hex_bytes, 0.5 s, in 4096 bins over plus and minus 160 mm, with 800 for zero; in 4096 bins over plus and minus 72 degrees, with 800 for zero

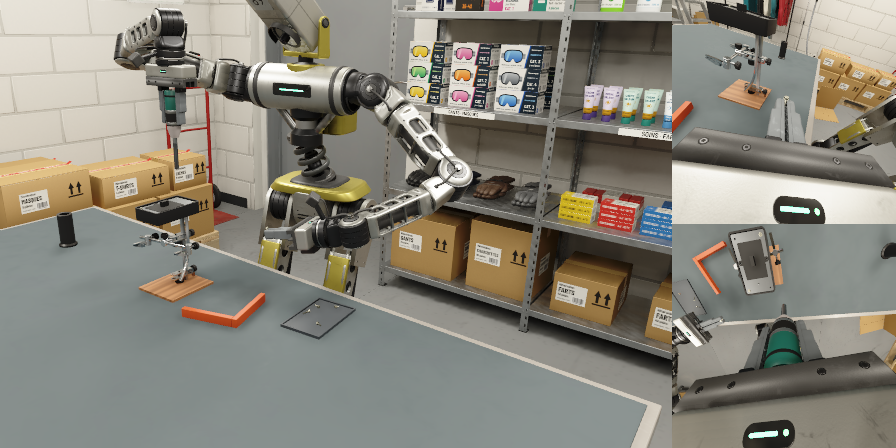R -371 214 1337, -1 100 -1, -88 0 48, 34. L -141 461 1253, -90 18 39, 40 1 92, 2. Base. Camera 595, 1 33 94, 100 -2 0

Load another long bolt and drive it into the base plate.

8188AD7CE800800800FFF800800800800800800FFF800800800
